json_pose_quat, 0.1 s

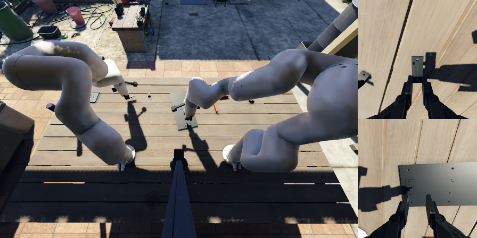R 288 -52 98, -4 11 -99, 98 18 -2, 34. L 473 385 51, 0 0 -100, -92 -38 0, 19. Camera -97 0 788, 46 0 -89, 0 -100 0
{"right": {"position": [0.288, -0.052, 0.098], "rotation": [0.050, -0.641, -0.766, -0.029], "gripper": 0.034}, "left": {"position": [0.473, 0.385, 0.051], "rotation": [0.001, -0.831, 0.556, -0.001], "gripper": 0.019}}

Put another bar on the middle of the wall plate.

{"right": {"position": [0.328, -0.047, 0.113], "rotation": [0.132, -0.661, -0.735, -0.069]}, "left": {"position": [0.473, 0.382, 0.075], "rotation": [-0.008, -0.836, 0.549, -0.012], "gripper": 0.000}}
